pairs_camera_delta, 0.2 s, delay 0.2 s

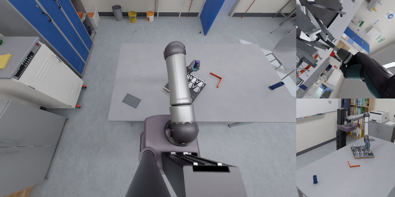R 467 -275 866, 100 5 5, 2 -87 50, 0, tips 35 64 103, 20 37 70, 5 35 69, -9 31 64, -22 30 62. Base. Camera 844, 0 -41 -91

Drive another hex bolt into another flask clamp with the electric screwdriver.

position x=+3 y=+1 z=+1 rotation rx=-0.2 ry=-0.1 rz=+0.0 thumb thumb_x=-1 thumb_y=+2 thumb_z=-1 index index_x=+1 index_y=+7 index_z=-13 middle middle_x=+0 middle_y=+7 middle_z=-12 ring ring_x=-1 ring_y=+11 ring_z=-9 little little_x=+0 little_y=+10 little_z=-13 | base forward=+0 left=+0 turn_left=+0.0
